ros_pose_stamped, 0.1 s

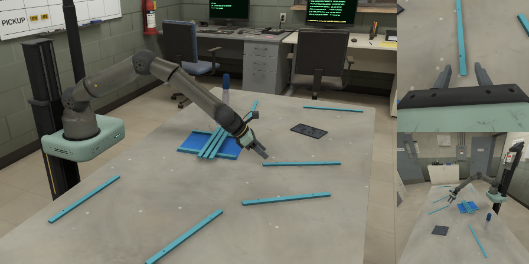R 829 154 62, 63 31 -71, 44 -90 0, 50. Base. Camera 1144 -1056 725, -40 81 -42, 90 44 -2
pose: {position: {x: 0.8287, y: 0.1543, z: 0.0618}, orientation: {x: -0.900, y: -0.210, z: -0.372, w: 0.086}}
gripper: {position: 0.0496}
base: {forward: 0.0000, left: 0.0000, turn_left: 0.000}

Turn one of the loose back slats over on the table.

pose: {position: {x: 0.8300, y: 0.1562, z: 0.0488}, orientation: {x: -0.900, y: -0.210, z: -0.372, w: 0.086}}
